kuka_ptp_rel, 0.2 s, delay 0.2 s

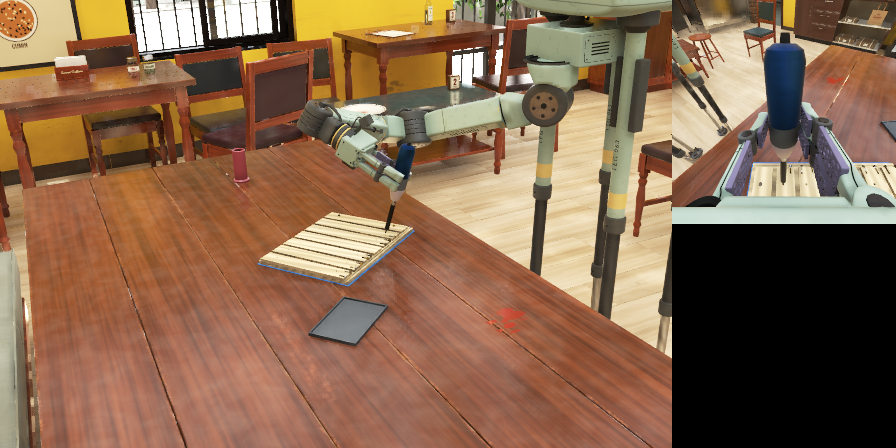R joints 50 73 -67 82 -45 107 -77, 679 48 162, -50 74 -45, 83 56 1, 37. Torso joints 605. Base. Camera 1398 1373 690, -36 -85 -39, -91 41 -5

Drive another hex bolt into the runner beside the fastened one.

PTP_REL {A1 -0.69, A2 -0.92, A3 0.61, A4 -3.70, A5 1.93, A6 1.79, A7 -1.25}
GRIP(19.8)
